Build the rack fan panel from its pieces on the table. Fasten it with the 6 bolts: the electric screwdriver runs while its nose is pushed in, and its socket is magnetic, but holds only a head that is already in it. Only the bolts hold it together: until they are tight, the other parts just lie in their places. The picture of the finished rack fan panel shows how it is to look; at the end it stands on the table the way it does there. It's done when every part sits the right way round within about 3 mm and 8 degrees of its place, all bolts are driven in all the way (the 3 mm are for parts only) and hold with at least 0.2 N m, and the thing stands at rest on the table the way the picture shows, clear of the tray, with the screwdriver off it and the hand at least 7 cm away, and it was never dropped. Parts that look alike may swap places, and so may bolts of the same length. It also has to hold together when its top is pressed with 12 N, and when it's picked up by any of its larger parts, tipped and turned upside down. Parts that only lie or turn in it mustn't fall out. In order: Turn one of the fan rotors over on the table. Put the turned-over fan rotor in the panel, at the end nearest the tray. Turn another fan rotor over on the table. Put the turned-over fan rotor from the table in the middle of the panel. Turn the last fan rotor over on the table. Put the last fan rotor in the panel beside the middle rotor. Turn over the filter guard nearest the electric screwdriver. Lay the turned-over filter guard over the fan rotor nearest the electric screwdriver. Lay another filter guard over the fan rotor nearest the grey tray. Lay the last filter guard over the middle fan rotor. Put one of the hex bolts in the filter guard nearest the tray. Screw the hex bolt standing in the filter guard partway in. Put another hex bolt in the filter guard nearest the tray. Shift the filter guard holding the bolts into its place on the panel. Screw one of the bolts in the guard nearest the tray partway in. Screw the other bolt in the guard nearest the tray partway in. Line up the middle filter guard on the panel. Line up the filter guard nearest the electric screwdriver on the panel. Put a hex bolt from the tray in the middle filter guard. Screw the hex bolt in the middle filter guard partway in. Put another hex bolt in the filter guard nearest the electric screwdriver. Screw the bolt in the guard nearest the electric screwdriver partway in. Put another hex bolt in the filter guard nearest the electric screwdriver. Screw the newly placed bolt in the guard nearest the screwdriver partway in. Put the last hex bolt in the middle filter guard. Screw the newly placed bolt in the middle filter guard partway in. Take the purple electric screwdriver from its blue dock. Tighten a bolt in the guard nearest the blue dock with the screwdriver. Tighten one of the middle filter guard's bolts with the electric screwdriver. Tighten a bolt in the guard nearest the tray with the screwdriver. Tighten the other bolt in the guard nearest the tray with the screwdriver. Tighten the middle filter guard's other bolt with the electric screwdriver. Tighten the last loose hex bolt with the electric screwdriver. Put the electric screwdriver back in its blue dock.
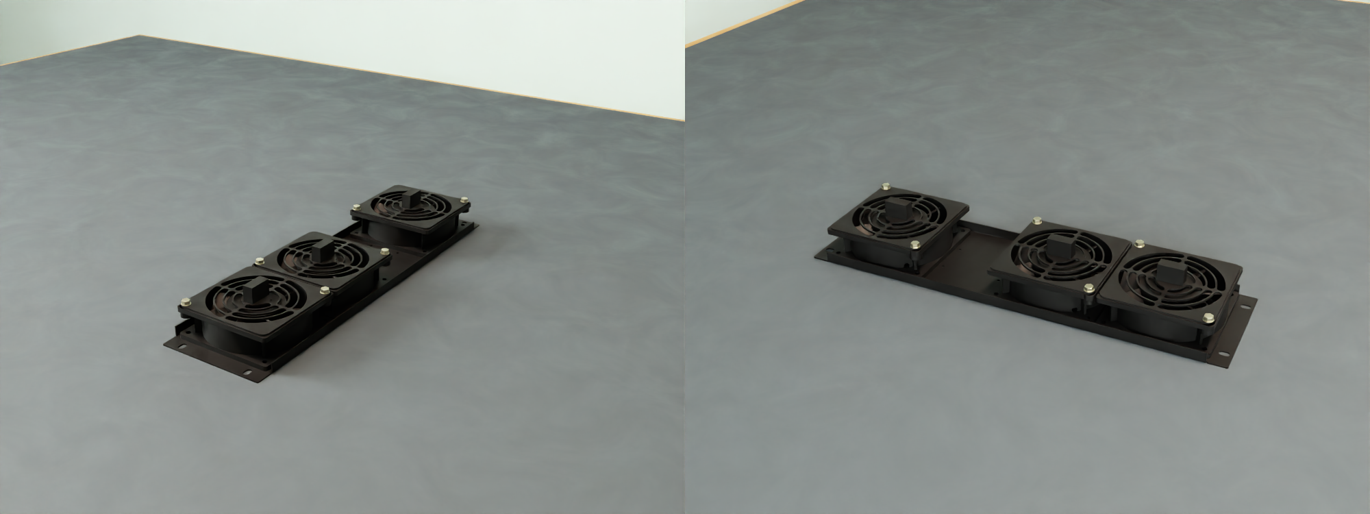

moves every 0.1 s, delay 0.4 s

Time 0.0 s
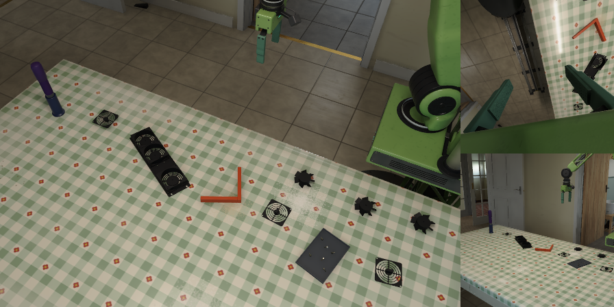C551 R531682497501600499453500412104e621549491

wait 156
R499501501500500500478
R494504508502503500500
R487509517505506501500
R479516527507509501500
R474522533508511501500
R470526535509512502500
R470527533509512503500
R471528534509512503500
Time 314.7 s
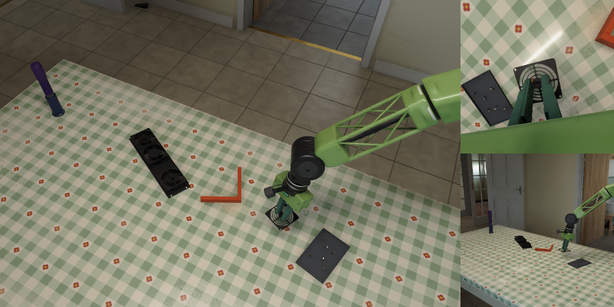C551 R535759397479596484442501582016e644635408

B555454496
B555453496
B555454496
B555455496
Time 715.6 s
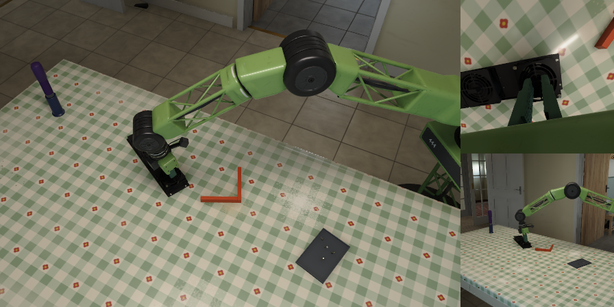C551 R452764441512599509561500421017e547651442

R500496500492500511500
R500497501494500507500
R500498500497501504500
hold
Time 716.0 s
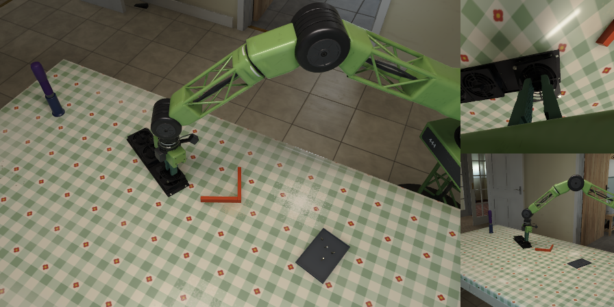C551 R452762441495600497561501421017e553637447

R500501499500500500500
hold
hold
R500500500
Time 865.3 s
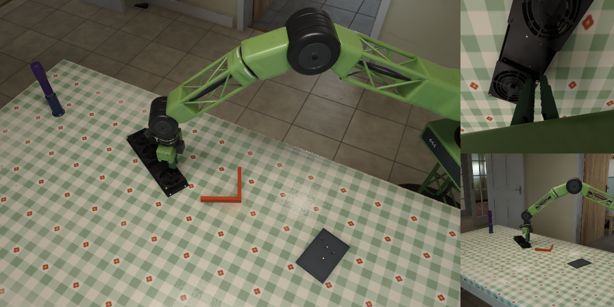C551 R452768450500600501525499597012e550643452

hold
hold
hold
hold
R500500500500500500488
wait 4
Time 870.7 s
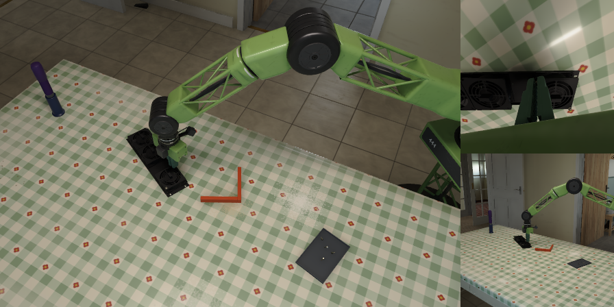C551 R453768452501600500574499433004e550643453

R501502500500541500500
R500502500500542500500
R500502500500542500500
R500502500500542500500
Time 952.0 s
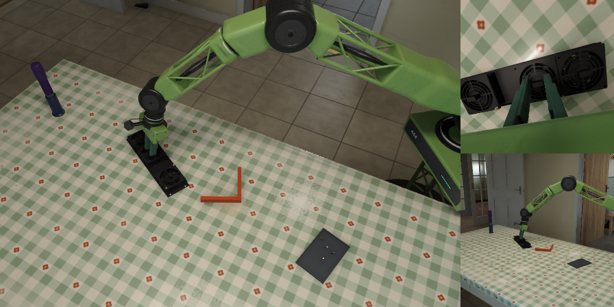C551 R430766463478596485444500583025e538640470

R522489497510474497506
R526493495511469496500
R528494495512468495500
R528497494512468494500
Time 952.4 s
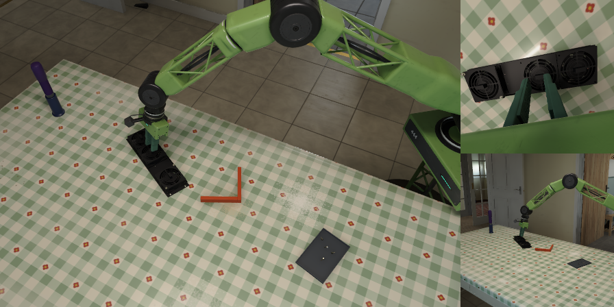C551 R433759463480597487436498577025e541635469

R528497493511467493500
R528497494510467492500
R528498495510468491500
R528499496510468490500
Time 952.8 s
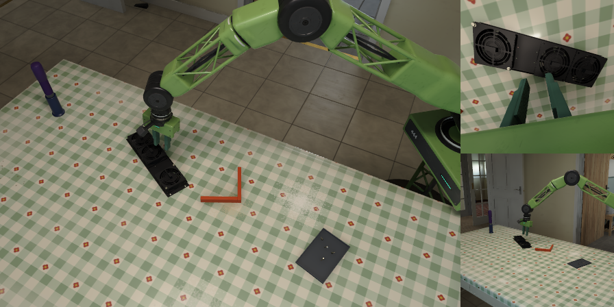C551 R445756461490599496409492540031e544628465

R527497496510468490500
R527498495510468489500
R527499495509468488500
R527500495508468487500
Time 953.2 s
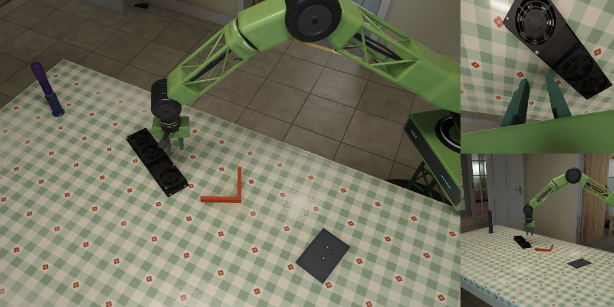C551 R455755459499600507400499498031e547624458

R526499495508469487500
R526500495509470486500
R527501496509470485500
R527502497508470484500
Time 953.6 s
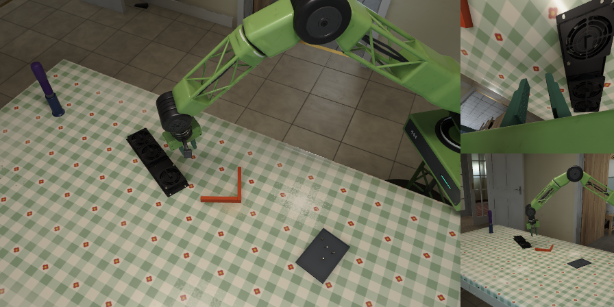C551 R469754457509597524417520448031e550620451

R527503496508470483500
R526504495508471482500
R525504495508472481500
R524503496508472481500
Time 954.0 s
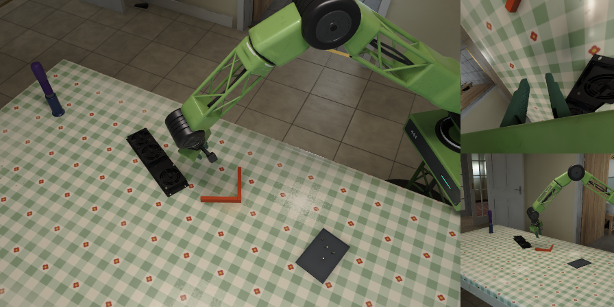C551 R480754456514591540454542422031e553618443

R524504494508473480500
R525503494508473480500
R525504494508474479500
R525503495508475478500
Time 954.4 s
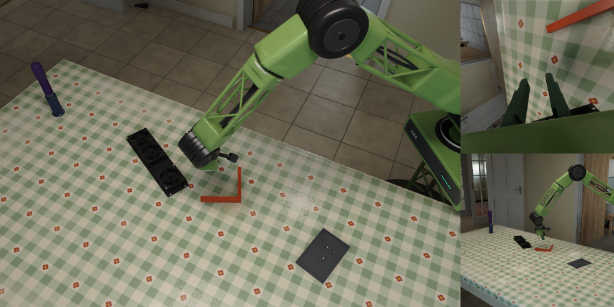C551 R491755454516581556504556417031e554617435

R523505495509475478500
R523505497509475478500
R524505496509476477500
R524506497509477476500
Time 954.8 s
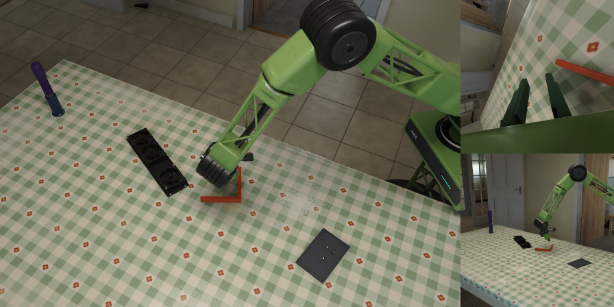C551 R501757452514570570552556435031e556618426

R523507496510477476500
R520506497509479478500
R517505497508483481500
R513504498507488486500
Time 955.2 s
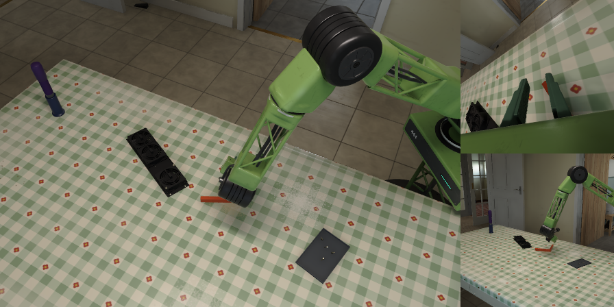C551 R511759450507557582587537467031e557621417

R509504498505492490500
R505503499502496495500
hold
R500500500500500500500
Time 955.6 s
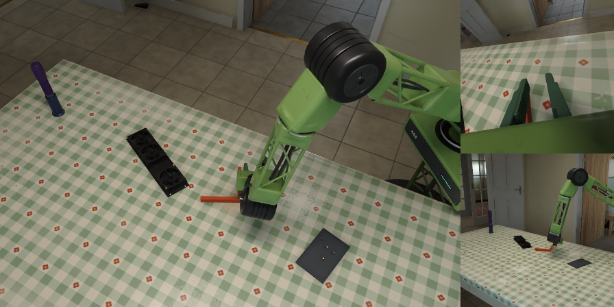C551 R518761448498547588599513495031e558625408

hold
hold
hold
B497503503
B488510510
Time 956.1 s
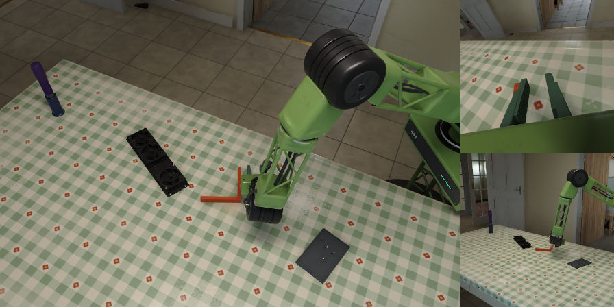C551 R520762448496543590600503503031e557626405

B476519520
R501499499 B466528529
B459535535
B456539538
B458541539
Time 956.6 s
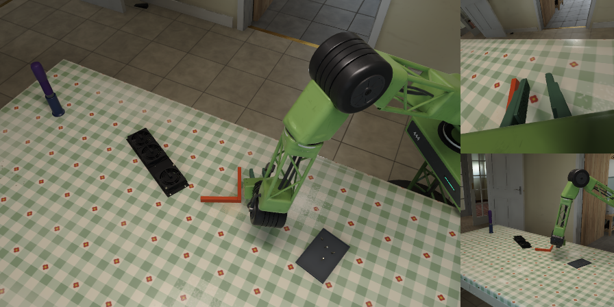C551 R524762442494543590600503505031e560626403

B463539536
B469533530
B478524521
B489513512
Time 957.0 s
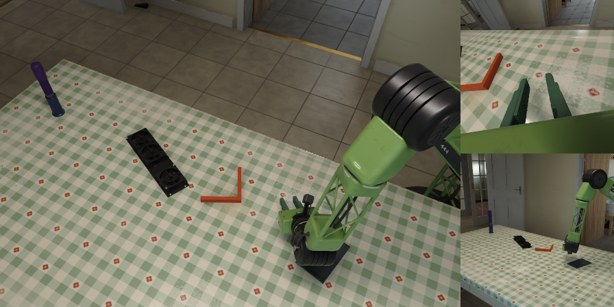C551 R545762416486543589599503514031e586626378

hold
hold
hold
hold
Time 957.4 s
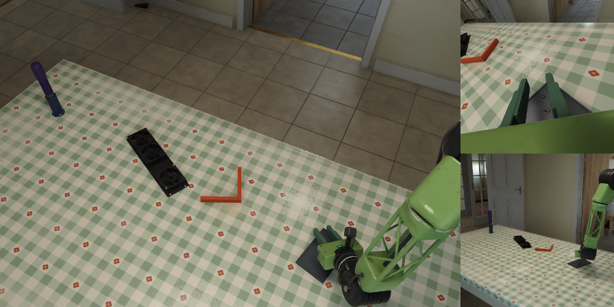C551 R568762388477543587597504524031e612626356

hold
hold
hold
hold
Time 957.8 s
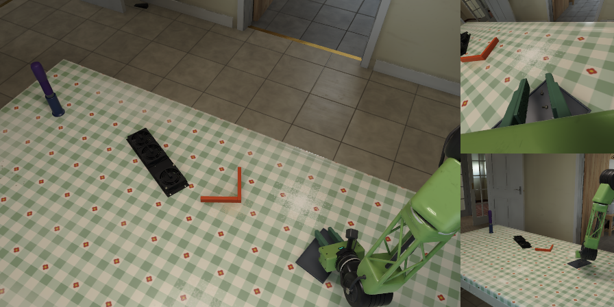C551 R568762388477543587597503524031e613626355

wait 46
R500500500500500500484
R500503500500501500500
R501508499500502500500
R501511500500502500500
R501511501500502500500
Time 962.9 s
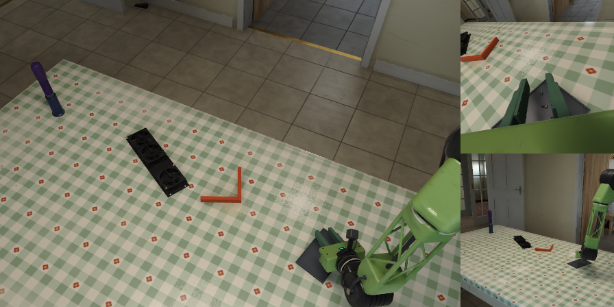C551 R568762388477543587597503524030e613626355

R500509501
R499508500
R500506501
R500504501
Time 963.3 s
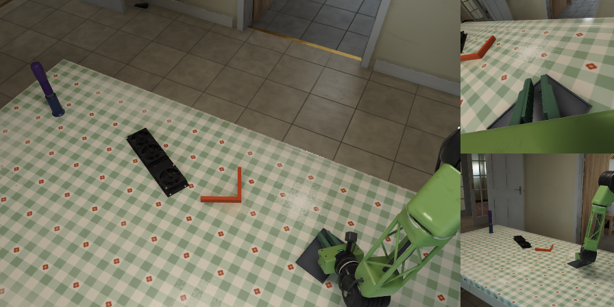C551 R568766388479543588598504522015e612629354

R500503500
R500502499500500500496
hold
hold
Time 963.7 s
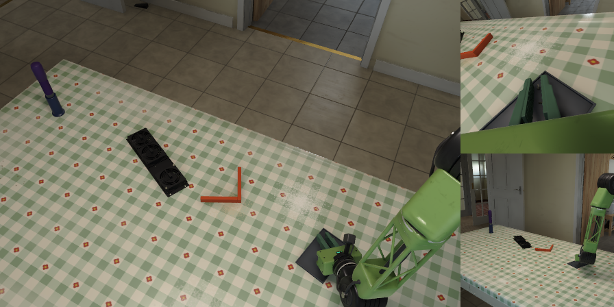C551 R568769388480543588598503521015e610632353

R500501500
hold
hold
hold
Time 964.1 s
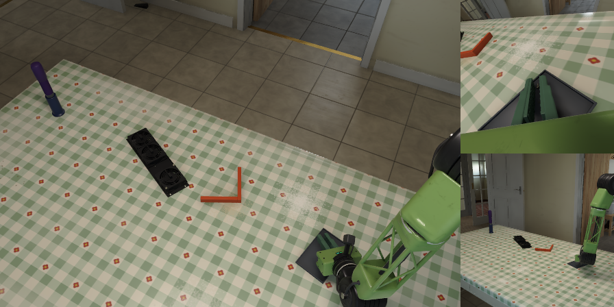C551 R568769388480543588598503521011e610633353

hold
hold
hold
R500501500500500500489
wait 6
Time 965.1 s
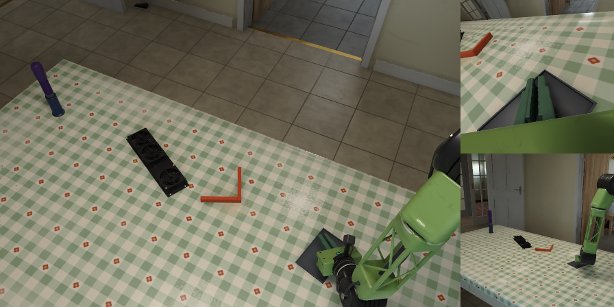C551 R568769388480542588598503521006e610633353

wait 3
R499500500
R499496500500496500500
R499493499500491500500
R499494499500486500500
R497499499500483500500
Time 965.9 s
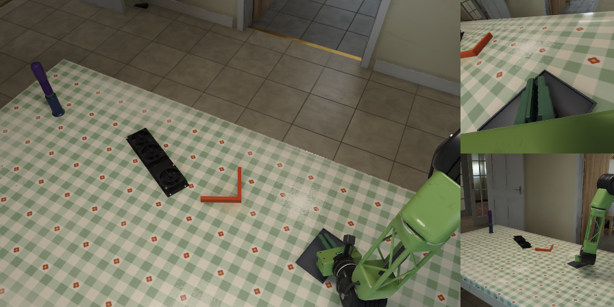C551 R568769388480543588598503521006e610633353

R498502499500486500500
R499503499500492500500
R499504500
R499504500
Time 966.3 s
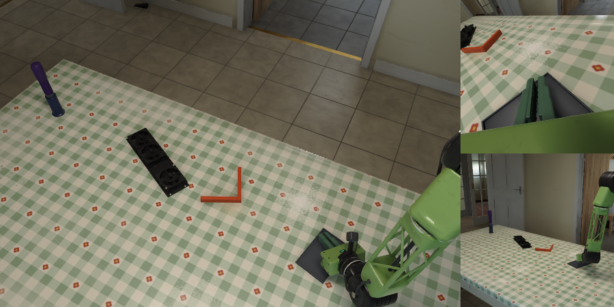C551 R568768388467543584593503535006e612630352

R500503500
R500502500500500500514
R500501500500500500508
R500500500
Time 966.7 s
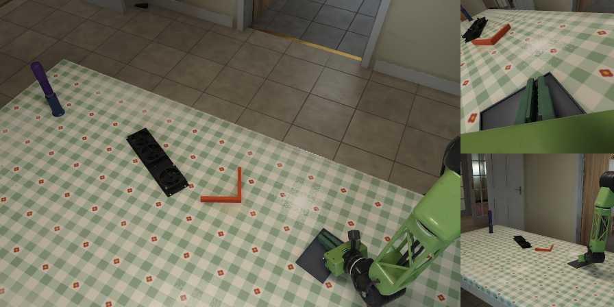C551 R567769388458543580589503545006e613629352

hold
hold
hold
hold
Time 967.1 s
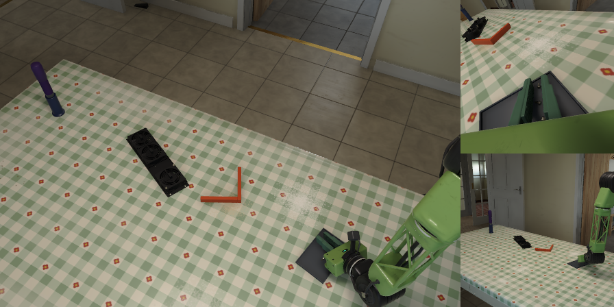C551 R567769388458543580589503545016e613630351

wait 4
R500499500502500501500
R500497500504500502500
R501497499505500503500
R501497500505500503500
R500500500
R500502500
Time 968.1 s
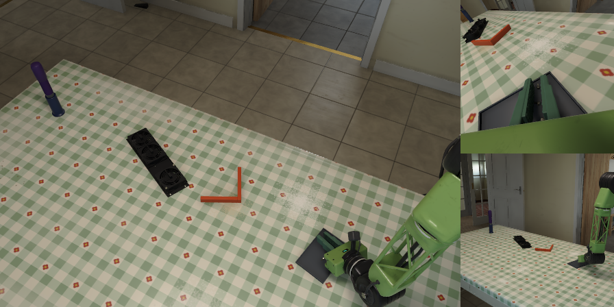C551 R567769388458541581589503545014e613631351

R500502500
R500502500
R500501500500500500496
hold
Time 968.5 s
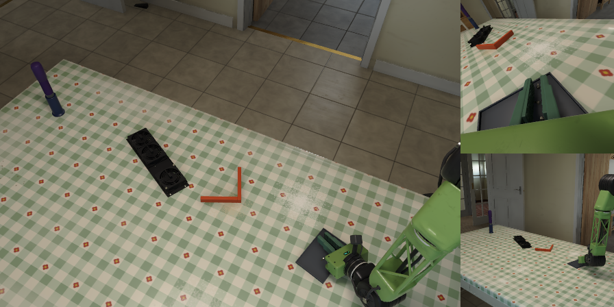C551 R568768388457535583589503545014e612633349

hold
hold
hold
hold
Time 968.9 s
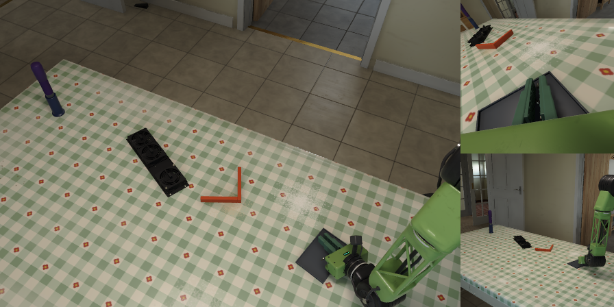C551 R568769387457535583589503545010e612634348

hold
hold
R500501501500500500490
hold
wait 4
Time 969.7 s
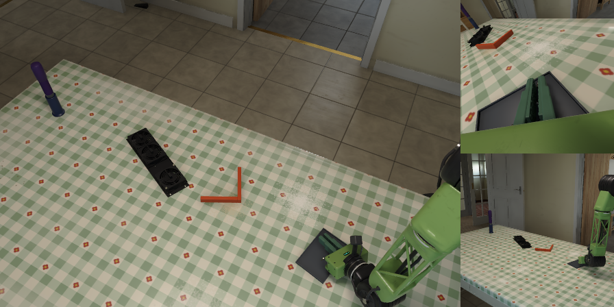C551 R568769388457535583589503545007e612634348

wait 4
R502497498
R505491494
R506488492
R505489493
R504493495
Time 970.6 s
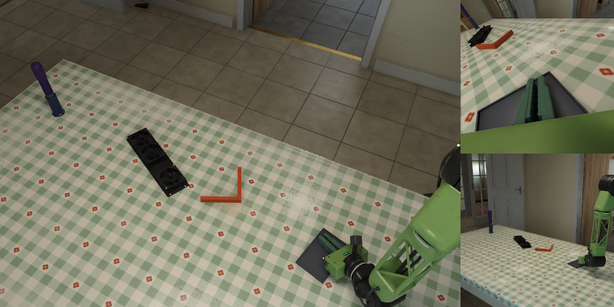C551 R568769388457535583589503545006e612634348

hold
hold
hold
hold
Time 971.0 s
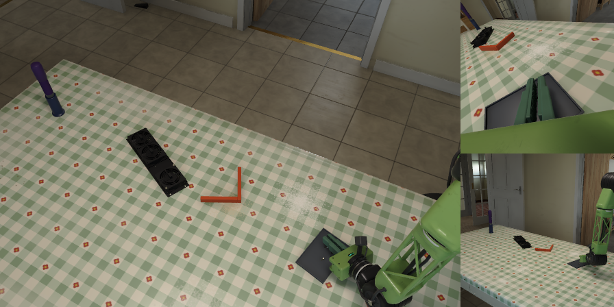C551 R570765385457535583589503545006e616630347

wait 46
R494497502500501497500
R484493504500504493500
R473489507499507488500
R464488508498509482500
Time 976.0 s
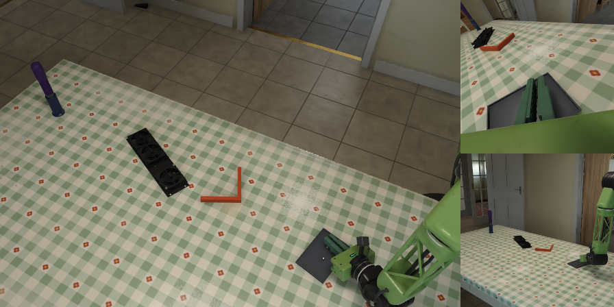C551 R570764384457535583589503545006e616630347

R459487509495508479500
R456488508492506478500
R455489508489504478500
R455492507487501478500
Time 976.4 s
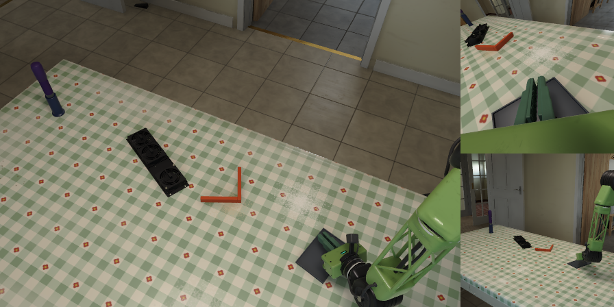C551 R566762385463538585591497542006e614627353

R455494506484499478500
R454495505482496479500
R454497507480493481500
R454499508479490483500
